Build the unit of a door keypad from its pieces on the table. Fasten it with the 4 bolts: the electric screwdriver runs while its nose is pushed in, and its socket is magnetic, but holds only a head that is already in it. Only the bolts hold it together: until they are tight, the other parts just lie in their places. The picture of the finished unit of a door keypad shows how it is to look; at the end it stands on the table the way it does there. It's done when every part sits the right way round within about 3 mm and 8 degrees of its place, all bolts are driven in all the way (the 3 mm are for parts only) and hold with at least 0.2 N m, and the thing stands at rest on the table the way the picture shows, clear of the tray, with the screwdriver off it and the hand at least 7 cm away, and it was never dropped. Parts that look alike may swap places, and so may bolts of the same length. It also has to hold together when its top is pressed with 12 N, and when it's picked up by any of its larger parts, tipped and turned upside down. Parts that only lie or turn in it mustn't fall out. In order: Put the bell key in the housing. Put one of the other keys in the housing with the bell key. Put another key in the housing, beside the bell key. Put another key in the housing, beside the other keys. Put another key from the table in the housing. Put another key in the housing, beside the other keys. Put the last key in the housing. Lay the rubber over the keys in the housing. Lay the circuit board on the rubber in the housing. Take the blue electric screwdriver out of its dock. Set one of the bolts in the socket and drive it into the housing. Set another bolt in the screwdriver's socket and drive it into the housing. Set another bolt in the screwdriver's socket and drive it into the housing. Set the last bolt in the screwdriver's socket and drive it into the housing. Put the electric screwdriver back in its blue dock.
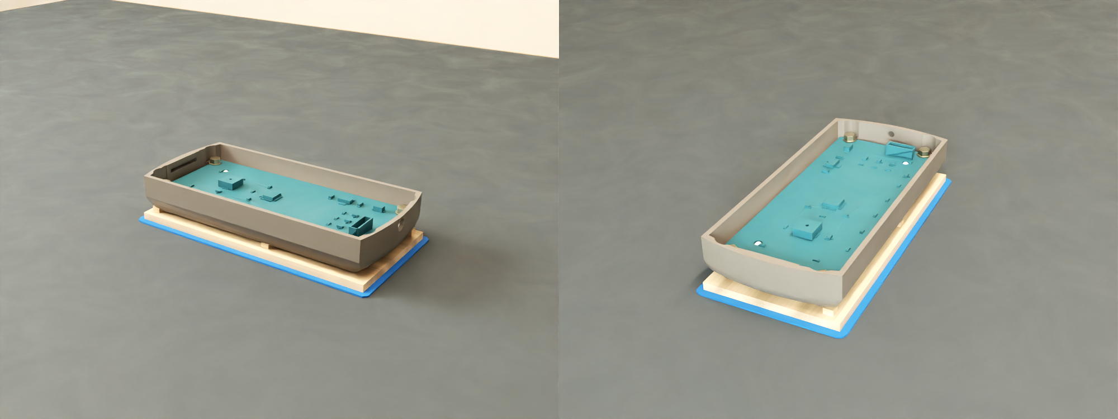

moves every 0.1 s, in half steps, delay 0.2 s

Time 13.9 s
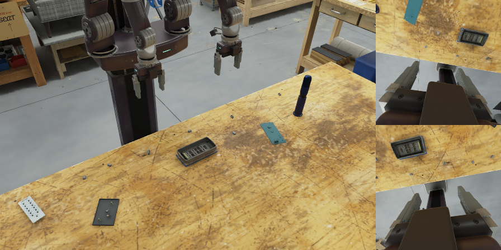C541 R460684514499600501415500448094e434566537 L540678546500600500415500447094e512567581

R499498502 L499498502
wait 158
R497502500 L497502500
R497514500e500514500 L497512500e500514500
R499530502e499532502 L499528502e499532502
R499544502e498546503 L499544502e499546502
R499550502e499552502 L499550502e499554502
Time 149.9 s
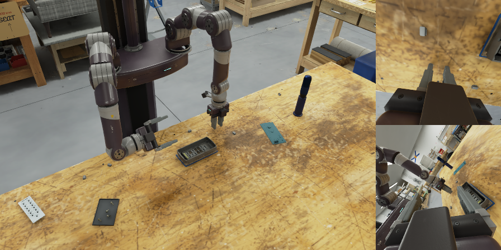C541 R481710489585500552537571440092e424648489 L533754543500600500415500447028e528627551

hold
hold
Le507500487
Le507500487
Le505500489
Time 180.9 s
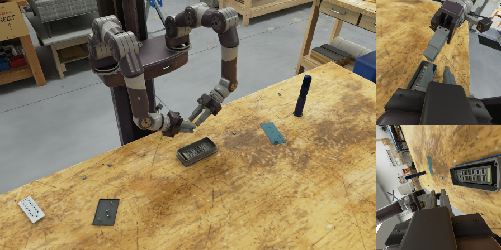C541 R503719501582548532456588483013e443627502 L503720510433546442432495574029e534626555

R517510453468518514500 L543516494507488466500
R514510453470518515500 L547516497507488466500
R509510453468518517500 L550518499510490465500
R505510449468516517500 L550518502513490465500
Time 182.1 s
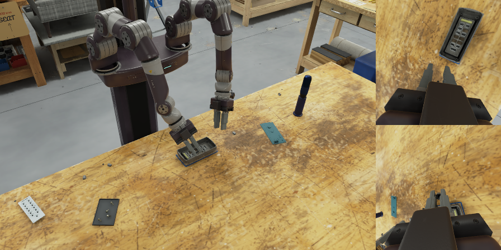C541 R507729473552580471418539459013e452622515 L533733514494588453431530566029e526615557

R504516540507496532500 L514518559527500483500
R508520555509494531500 L496520564527504493500e492506501
R508528567511492533500 L478524568530508502500
R512528570514490532500 L467524563533510506500
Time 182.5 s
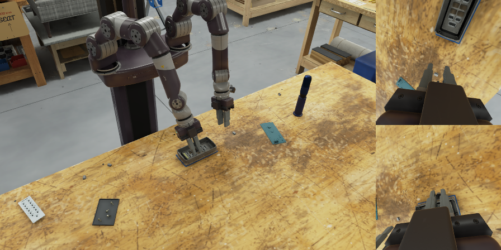C541 R506733479528592474411515458013e459621517 L538738527510596473436527572029e523615558

R508526577521490530500 L462522556533508506500
R508520575525488523500 L467530543525506506500
R504520570528488520500 L473546530516506509500
R503526551522490514500 L483552517507504507500
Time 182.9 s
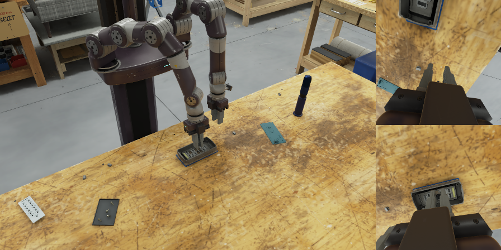C541 R509739495507599487412500452013e470623522 L532743540505600495440507580029e521617557

R502532528 L493544507502500504500
R502524511504498501500 L496526502
R498508503
R497498500
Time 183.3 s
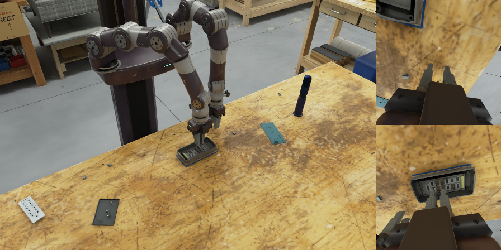C541 R509744504499600500415499447013e474630524 L529753543500600500441500581029e524626551

hold
L499498502
hold
hold
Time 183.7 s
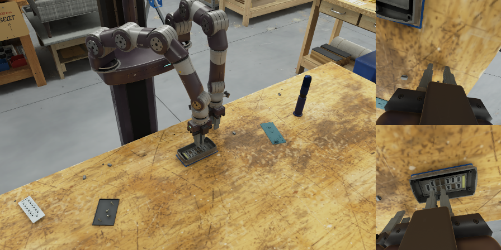C541 R509745504499600501415500447013e474631524 L529754543500600500441500581029e524627551

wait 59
R498506499
R498522496
R498530496
R500522497
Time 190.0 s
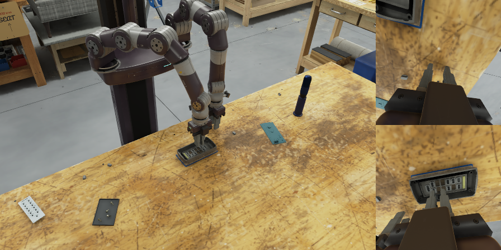C541 R510747504499600501415499447013e474632524 L529754543500600500441500581029e524627551

R499512502
R499506502
R499506502
hold
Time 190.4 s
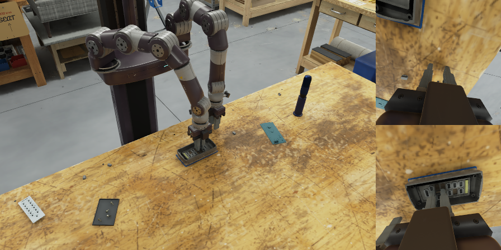C541 R510751503499600501415499447013e475636523 L529754543500600500441500581029e524627551

hold
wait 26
R496500502
R495502504
hold
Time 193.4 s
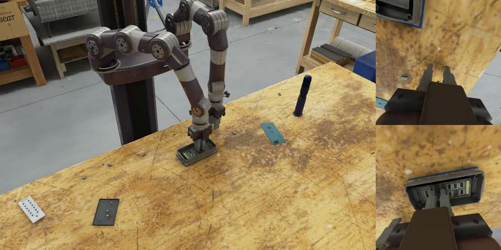C541 R510752503499600501415500447013e475637523 L529754543500600500441500581029e524627551

R497500500
hold
R498500499
R498500499
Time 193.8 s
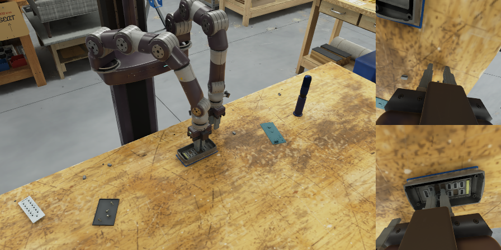C541 R509752504499600501415500447013e475638523 L529754543500600500441500581029e524627551

R500500500
hold
R500502503
hold
R498500503
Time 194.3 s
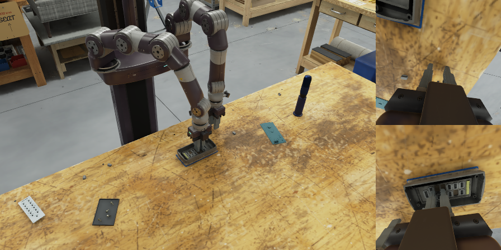C541 R510753503499600501415500447013e475638523 L529754543500600500441500581029e524627551

R496500502
hold
R497500500500502500500
hold
hold
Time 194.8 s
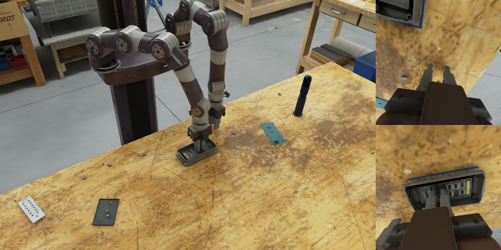C541 R510753504499600501415500447013e475638523 L529754543500600500441500581029e524627551

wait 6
R497500500500500500514
R497500500500500500506
hold
hold
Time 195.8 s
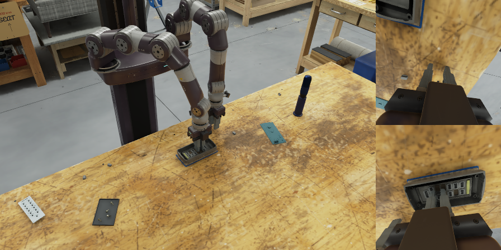C541 R510753504499600501415500447013e475638523 L529754543500600500441500581029e524627551

hold
R496484502
R496464502
R497452500
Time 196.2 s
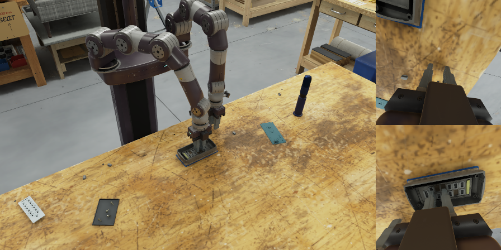C541 R510753504499600501415500448019e475638523 L529754543500600500441500581029e524627551

R497454500
R497470500
hold
hold
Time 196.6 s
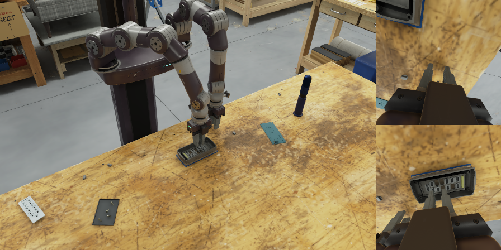C541 R509744504500600500415500448019e474630524 L529754543500600500441500581029e524627551

R499498502
hold
hold
hold
hold
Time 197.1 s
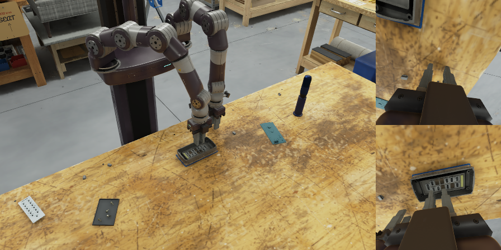C541 R509743504499600501415500448019e474629524 L529754543500600500441500581029e524627551

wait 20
L507494497
L521486491500502500500
L529486487e530490482
L529492487
L529498487
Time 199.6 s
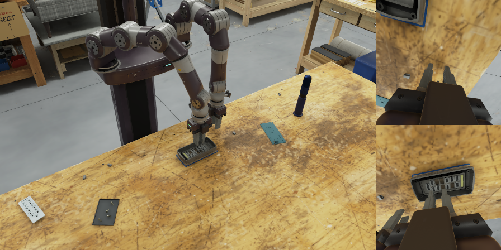C541 R509743504499600501415500448019e474629524 L531752542500600499442501581029e526626550

L528498488
L529494487
L541496480
R497498500 L563498471500502500500
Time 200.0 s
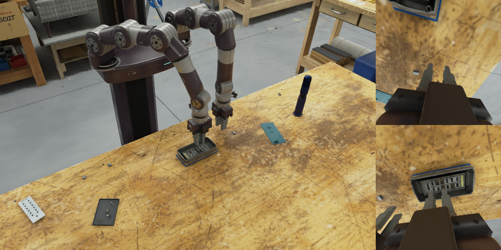C541 R509743504499600501415500448019e474629524 L538752539501600500442500581029e531625549

L561502473
L547508479
L525510489
hold
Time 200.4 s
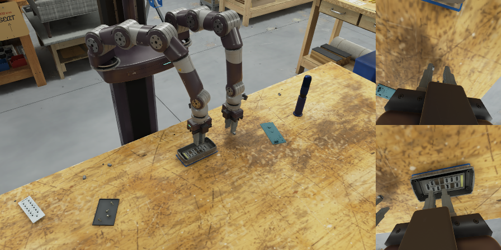C541 R509743504499600501415500447019e474629524 L550752534500600500443500582029e536628551

hold
hold
hold
hold
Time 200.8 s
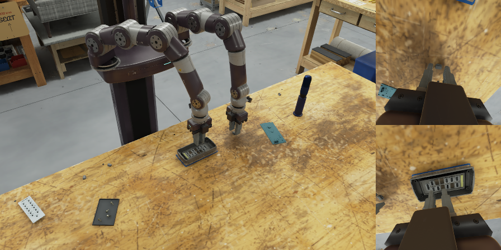C541 R509743504499600501415500448019e474629524 L553753533500600500443500582029e537631552

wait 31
L497502500498502499497
L497508500498504499500
L497510500
L496510502
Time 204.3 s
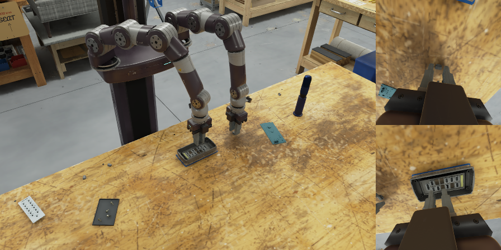C541 R509743504499600501415500448019e474629524 L553754533500600500443500582026e537631551

L498506503
hold
hold
L497498500
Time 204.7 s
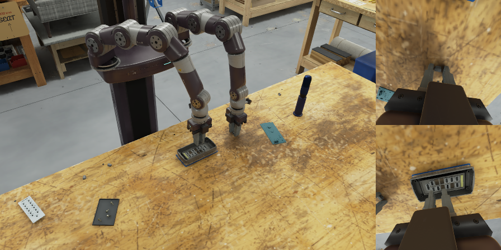C541 R509743504499600501415500448019e474629524 L553756533500600500444501583026e537633551

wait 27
L497498500500500500474
hold
hold
hold
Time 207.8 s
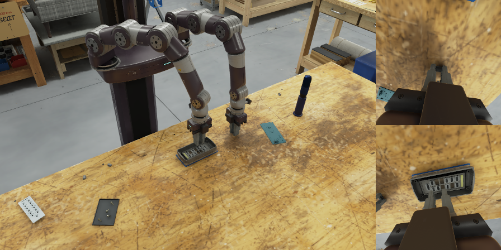C541 R509743504499600501415500448019e474629524 L553756533500600499444501583016e537633551

hold
R497486493497500498500 L501482498500500497500
R497470480492500494500 L503462495498500496500
R495464459484500488500 L510454490493500490500
R490470441477502484500 L521458481485498480500
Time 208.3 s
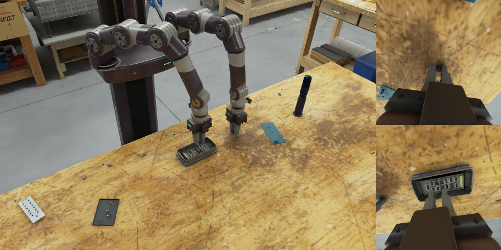C541 R509741502500600499415500448019e474628524 L553754532502600499444502583016e537632551

R487474429475504480505 L524462473478496479500
R485474421477502474500 L522460466469498485500e486480530
R485472418481500469500 L516462464464500489500e480488542
R482472423483500466500 L501464464464500492500e476494540
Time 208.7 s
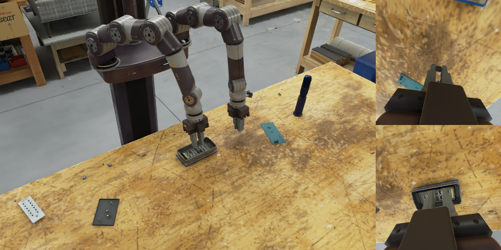C541 R508735489513598483414503449024e469621521 L558745528513598486444519581016e535624553

R487472436486498465500 L484466461465500497500
R494478457488496465500e463500473 L467470457466504503500
R504482478493496465500 L454476457467508511500
R510482500498492464500 L444476462468510517500
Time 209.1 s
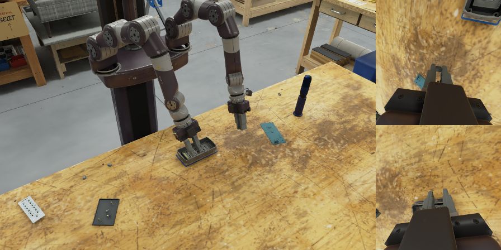C541 R505730474537589473418518446024e459618514 L558737519518590461446542572016e531621561

R513478519506488465500 L439474469472512522500e512492494
R509484536514484470500 L435478473476514527500
R505484545519482474500 L430478477479516529500
R499490553522480476500 L427480485481518530500
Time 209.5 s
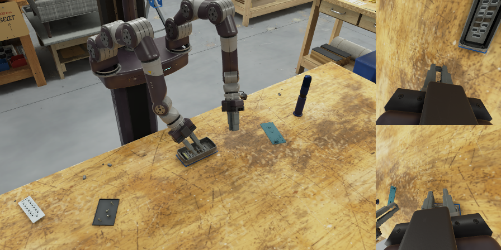C541 R508726475560576477428539442024e454618510 L547732510504581442445551566016e530619561

R495486555525478479500 L427478489483520530500
R489488556526476481500 L427480495485520531500
R486488554526476481500 L432480498488520531500
R483490552527476483500 L433482504489520532500
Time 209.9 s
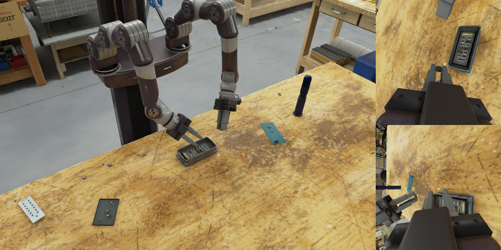C541 R508724484573568495443556440024e450619506 L533728507483572433443548567016e532619560

R478490548526476484500 L435482505489522532500
R473488547524476483500 L438482507489522532500
R472488546524476480500 L441484510491522530500
R469488539525478479500 L446484513491522530500
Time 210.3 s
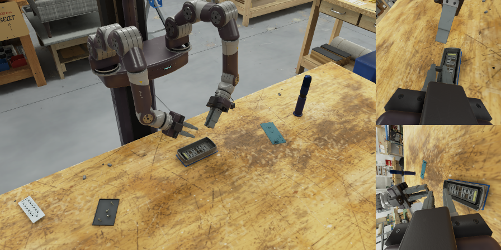C541 R504721496580556523463575445024e446622501 L518723507455558432443540572016e533622559

R468488531525480479500 L451482514491522530500
R468488524524482477500 L458484514489520532500
R468488517523486475500e475558477 L466484513489518532500
R471490506523490472500 L475486511488518531500
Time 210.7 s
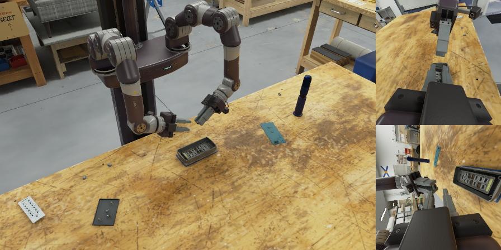C541 R497717504582537544484588456024e441629495 L507719509434541437447533578016e535627558

R475490497524494470500 L480486508487516532500
R481488492522498469500e482570484 L485488504486514534500
R497494498517502476500 L486492502485510531500
R516496509509502487500 L484490501486506527500
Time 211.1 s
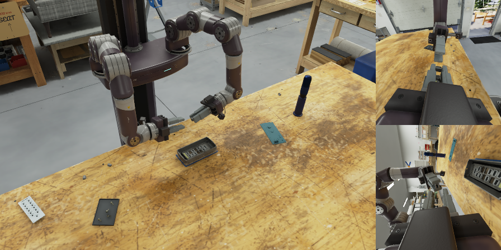C541 R492715505584511553505596472024e436640490 L502716511419519444450528582016e538637556

R521498512 L480490498490502520500
R511500508 L473498490496500509500
L474500489
L485500494
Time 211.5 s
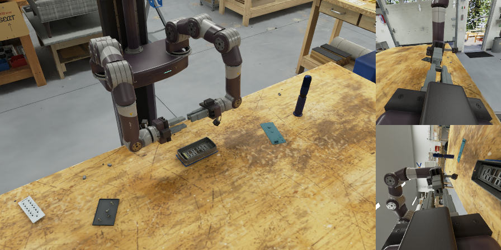C541 R494714506585500553513597478024e437648490 L498714510415500447449526582016e538647554

hold
hold
hold
hold
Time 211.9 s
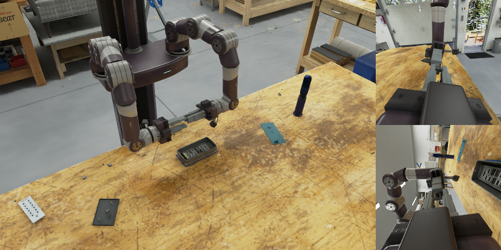C541 R494714506585500553513597478024e437648490 L495714509415500447449526582016e536647552

L499498502
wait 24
R499498504500500500494
R501496508
R503496510
R504496508
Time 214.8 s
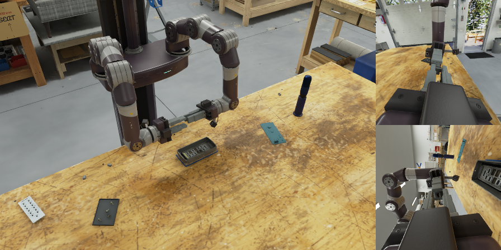C541 R494714506585500552513597478018e437648490 L496714509415500447448526582016e536647552

R504496508
R505498506
R504500505
R504498505
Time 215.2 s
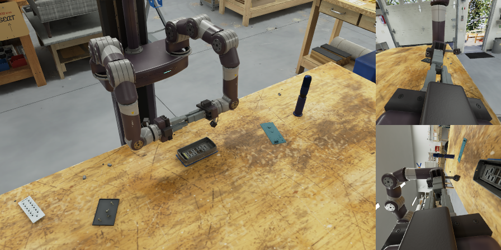C541 R496714507585500553513597478018e439647491 L496714509415500447448526582016e536647552

hold
R499498502
hold
hold
hold
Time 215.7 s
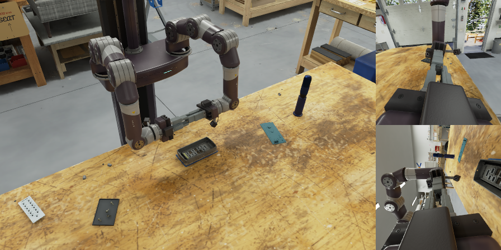C541 R496714508585501553513597478018e439647491 L496714509415500447449526582016e536647552

hold
hold
R499498502500500500482
hold
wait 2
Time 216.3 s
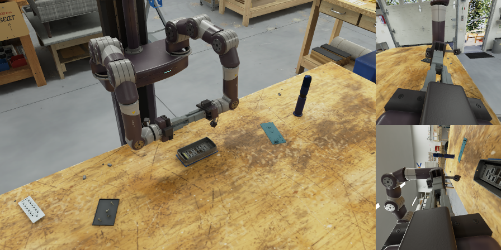C541 R496714508585500553513597478013e439647491 L496714509415500447448526582016e536647552

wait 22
L499498502500500500515
L499498502500500500514
hold
hold
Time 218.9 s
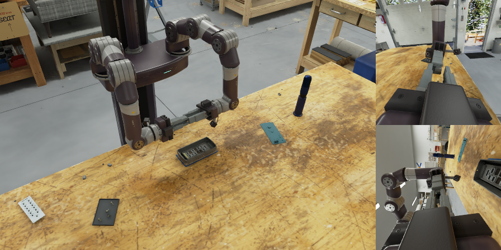C541 R496714508585500553513597478013e439647491 L496714509415500447448526582031e536647552

R494500498 L509498509
R481500492496500502500 L528498520
R481502492491500509500 L550498533
R496506499485498521500 L569498547
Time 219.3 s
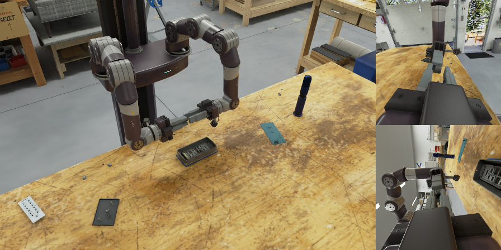C541 R496714507585500553513597478013e439647491 L496714509415500447448526582030e536647552

R511508505480500528500 L582498554
R519508504477504528500 L585498553
R523508499476508527500 L572498547
R523510489477510525500 L552496534
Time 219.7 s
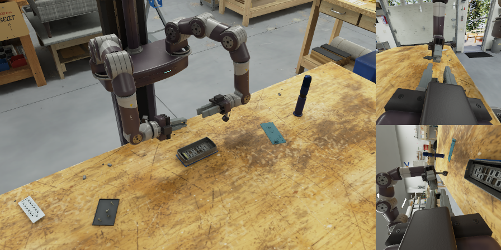C541 R495716507584520551498594467013e438639492 L513714519416500446448526582030e546648562

R522510479476514523500 L531496522
R521510471475518521500 L513498509
R520510465476520520500
R518510461477522518500
